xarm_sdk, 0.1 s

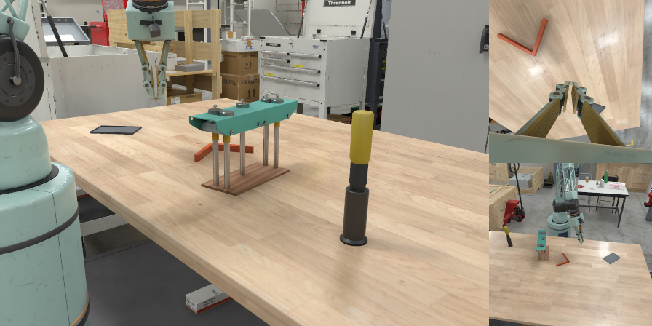R 592 8 175, 29 17 -94, -48 88 1, 8. Base. Camera -567 -690 371, 90 33 -30, 35 -94 0
arm.set_servo_cartesian([592.4, 8.3, 174.7, 179.5, 19.7, -151.5])
arm.set_gripper_position(39)
base.move(0.0, 0.0, 0.0)

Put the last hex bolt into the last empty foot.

arm.set_servo_cartesian([574.2, -16.2, 183.9, 179.8, 14.8, -155.2])
arm.set_gripper_position(35)
